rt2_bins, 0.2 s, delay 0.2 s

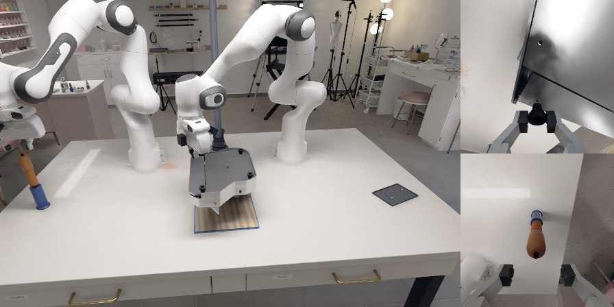R 351 -712 265, 0 0 -100, 0 -100 0, 60. L 332 -105 198, 1 0 -100, 87 50 1, 22. Camera 1289 -27 695, -88 6 -47, 7 100 -2

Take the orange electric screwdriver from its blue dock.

0 128 129 111 128 128 128 91 128 128 125 128 128 128 255
